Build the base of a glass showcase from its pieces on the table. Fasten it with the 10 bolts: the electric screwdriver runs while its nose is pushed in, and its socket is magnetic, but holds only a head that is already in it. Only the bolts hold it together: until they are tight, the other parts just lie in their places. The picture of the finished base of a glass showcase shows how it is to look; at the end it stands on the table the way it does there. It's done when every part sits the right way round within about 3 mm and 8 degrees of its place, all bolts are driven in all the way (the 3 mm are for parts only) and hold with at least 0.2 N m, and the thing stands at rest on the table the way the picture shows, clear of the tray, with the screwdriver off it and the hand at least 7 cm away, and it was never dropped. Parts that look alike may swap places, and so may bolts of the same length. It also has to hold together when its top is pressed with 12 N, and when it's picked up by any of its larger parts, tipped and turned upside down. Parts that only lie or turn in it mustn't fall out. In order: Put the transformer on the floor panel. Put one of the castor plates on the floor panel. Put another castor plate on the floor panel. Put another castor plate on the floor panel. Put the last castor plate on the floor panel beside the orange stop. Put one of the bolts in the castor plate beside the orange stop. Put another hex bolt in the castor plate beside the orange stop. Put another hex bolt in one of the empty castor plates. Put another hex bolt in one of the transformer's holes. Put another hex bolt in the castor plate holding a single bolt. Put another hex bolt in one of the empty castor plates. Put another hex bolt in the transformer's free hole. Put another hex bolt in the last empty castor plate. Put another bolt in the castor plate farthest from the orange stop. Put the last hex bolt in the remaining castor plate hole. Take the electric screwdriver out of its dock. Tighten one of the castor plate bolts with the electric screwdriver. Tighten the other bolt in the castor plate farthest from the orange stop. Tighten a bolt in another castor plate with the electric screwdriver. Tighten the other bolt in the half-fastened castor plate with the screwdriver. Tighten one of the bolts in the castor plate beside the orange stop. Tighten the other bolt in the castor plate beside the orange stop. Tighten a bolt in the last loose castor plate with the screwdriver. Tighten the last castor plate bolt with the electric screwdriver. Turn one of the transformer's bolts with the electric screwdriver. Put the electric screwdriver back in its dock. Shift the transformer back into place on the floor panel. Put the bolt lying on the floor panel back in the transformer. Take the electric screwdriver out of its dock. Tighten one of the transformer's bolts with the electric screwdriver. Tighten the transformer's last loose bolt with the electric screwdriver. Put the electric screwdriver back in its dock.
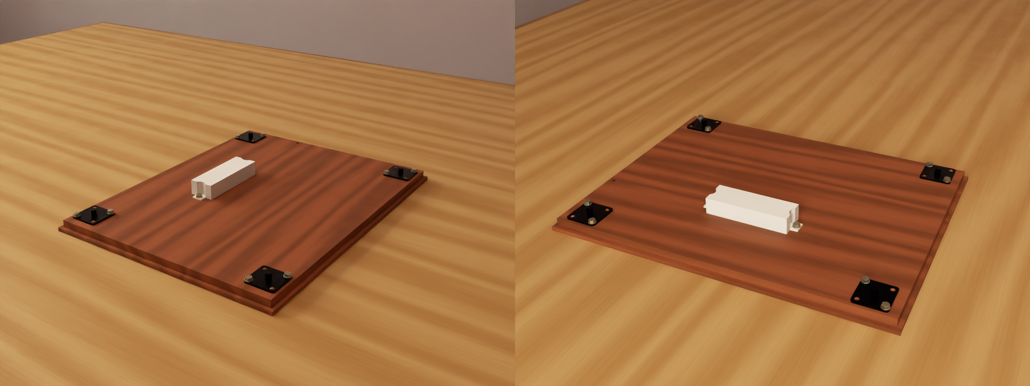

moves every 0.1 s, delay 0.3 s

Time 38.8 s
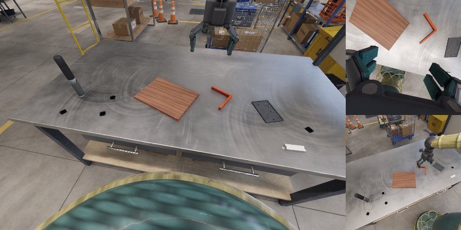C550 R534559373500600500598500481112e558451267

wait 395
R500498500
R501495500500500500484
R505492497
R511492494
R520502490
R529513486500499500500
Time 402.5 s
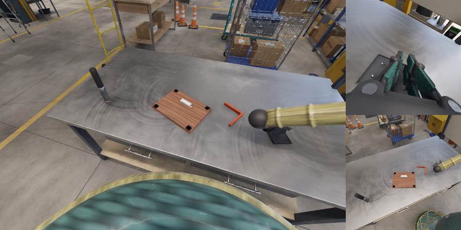C550 R647653355586550512514500401012e666544289

hold
hold
hold
hold
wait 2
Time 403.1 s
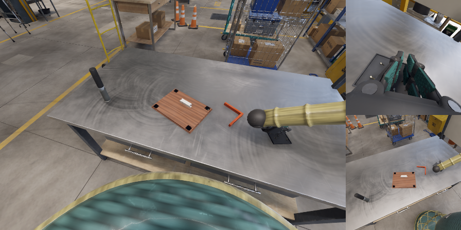C550 R647654355586550510512500401012e666545291

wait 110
R500500500
R501500500
R502501500
R503504500e502505498
R503506501
R502507501
R501505500
R500503500
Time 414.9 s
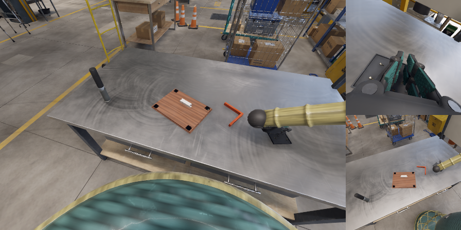C550 R648655355586550510512500401012e666546290

R499501500
hold
hold
hold
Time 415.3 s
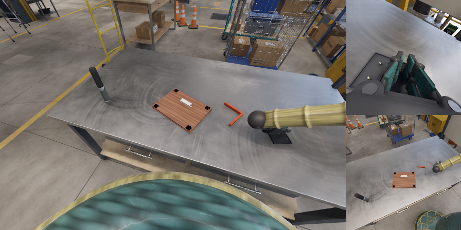C550 R649657355586550510511500401012e666547291

hold
R500500500
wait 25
R499499500499500500488
hold
R500499500500500500500
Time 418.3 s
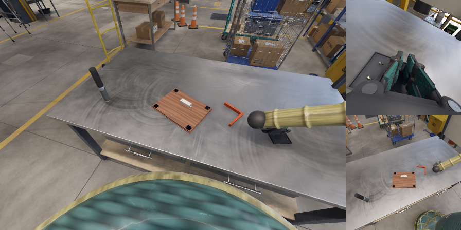C550 R649658355586550510512500401012e666547291

R500500500
hold
hold
hold
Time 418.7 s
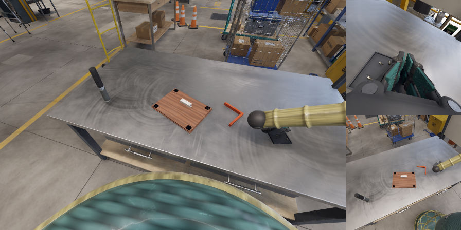C550 R649657355586550510511499401006e666547291

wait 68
R500497500
R500494500
R499488500
R498482500
R494478503500499502500
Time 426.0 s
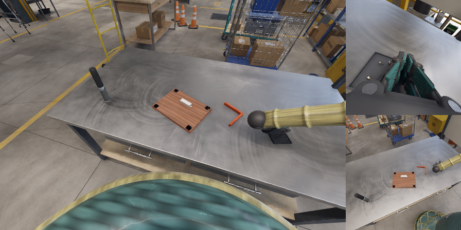C550 R649657355586550510512499401006e666547291

R489478506499498504500
R480484511499496507500e501492495
R471492516498493510500
R464497520497491512500
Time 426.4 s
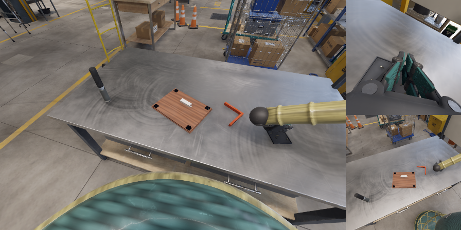C550 R648650356585552510512500401006e666543288

R459498523497490514500
R457498524496489515500e496498504
R457499525496489516500
R457500526495489516500
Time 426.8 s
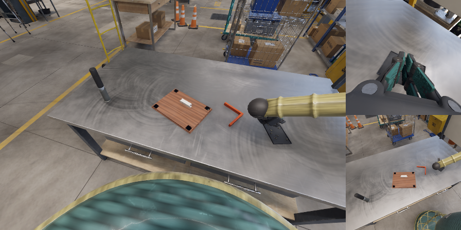C550 R636647362576563516522499402006e665540288

R456500528494489516500
R456500528494489515500e492502515
R457500527494489515500
R456501527493489515500
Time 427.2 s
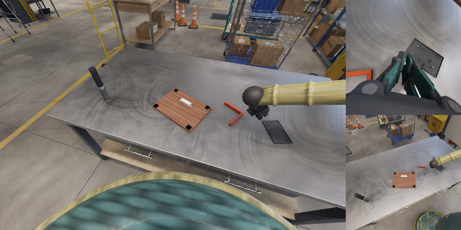C550 R618645373557579522537499407006e662537293

R454503528492489514500e486507522
R453502529491489514500
R454502528491489514500
R455501528491489513500
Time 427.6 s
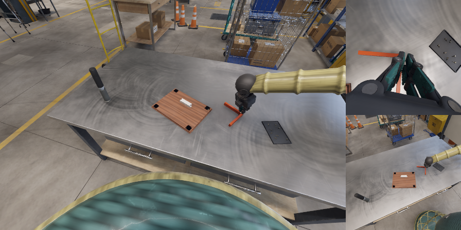C550 R599646385535591520551499414006e657539301

R454503528491489512500
R456507527491490512500e478521529
R461511523491491510500
R470514517493493508500
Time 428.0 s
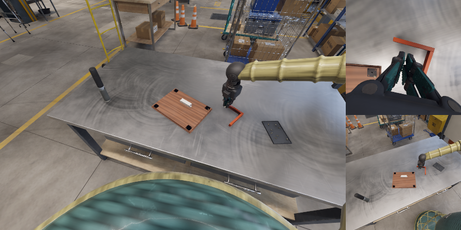C550 R579647397515598511564499424006e649542312

R478515512495495506500
R488512506497497503500
R495506503
R498503500500500501500
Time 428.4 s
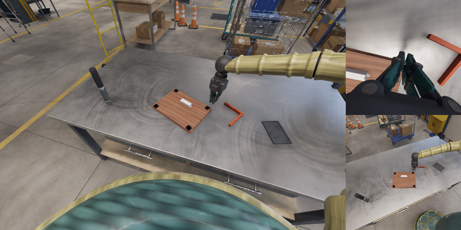C550 R563651407500600499574499433006e639551324

R499501500
R500500500
hold
hold
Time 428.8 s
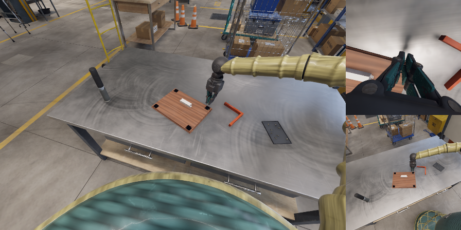C550 R559654409496600496576500435006e636554327

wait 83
R500500499
R499501498
R499503499
R499505500
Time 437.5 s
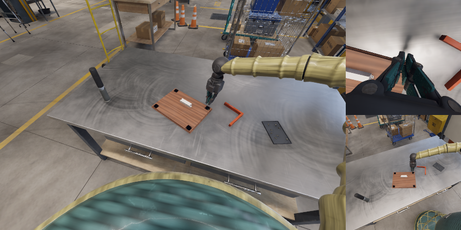C550 R559654409496600496576500435006e636554327

R500505500
R500504500
R500504500
R500504500
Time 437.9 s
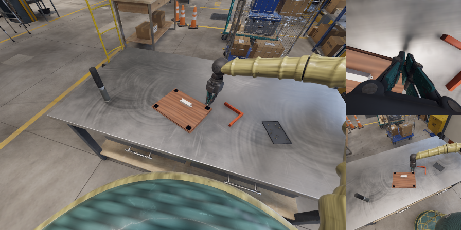C550 R559656408496600496576500435006e636555327

R500504499
R500503500
hold
hold
